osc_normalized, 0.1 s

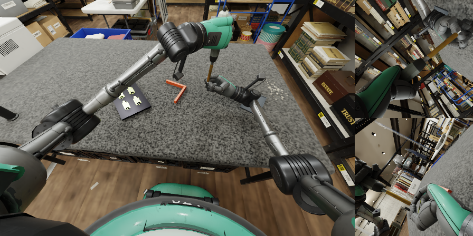R 546 -62 162, -48 84 26, 87 49 3, 0, tips 19 41 106, 19 53 108, 7 45 63, -10 43 56, -22 42 51. L 612 -73 332, 99 -12 -5, 13 99 11, 0, tips 35 -64 103, 21 -39 66, 6 -38 66, -9 -34 62, -22 -32 59. Base. Camera 137 8 509, 55 7 -83, 10 -99 -1

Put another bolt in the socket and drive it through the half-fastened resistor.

[0.000, 0.000, 0.000, 0.000, 0.000, 0.000, 0.99, 0.000, 0.000, 0.000, 0.000, 0.000, 0.000, 0.000, 0.000, 0.000, 0.000, 0.000, 0.000, 0.000, 0.000, 0.000, 0.000, 0.000, 0.000, 0.000, 0.000, 0.000, 1.00, 0.000, 0.000, 0.000, 0.000, 0.000, 0.000, 0.000, 0.000, 0.000, 0.000, 0.000, 0.000, 0.000, 0.000, 0.000, 0.000, 0.000, 0.000]
